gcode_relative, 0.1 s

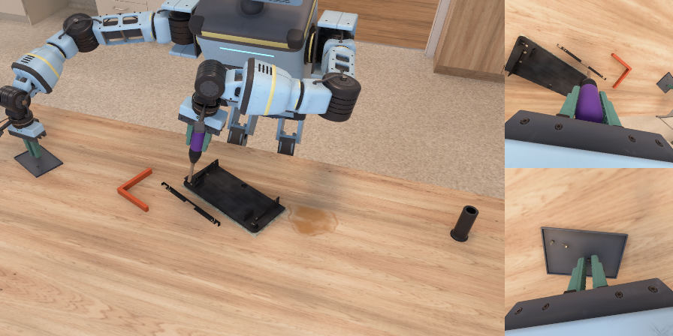R 467 -640 29, 0 1 -100, -9 -100 -1, 12. L 505 -25 245, -4 -25 -97, 0 -97 25, 34. Base. Camera 1341 382 942, -73 -22 -65, -30 95 1

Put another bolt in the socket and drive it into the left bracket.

T1 G91 G1 X-5.4 Y0.5 Z2.5 A0.0 B1.0 C0.1 S11.7
T2 G91 G1 X0.0 Y0.0 Z0.0 A0.0 B0.0 C0.0 S25.3
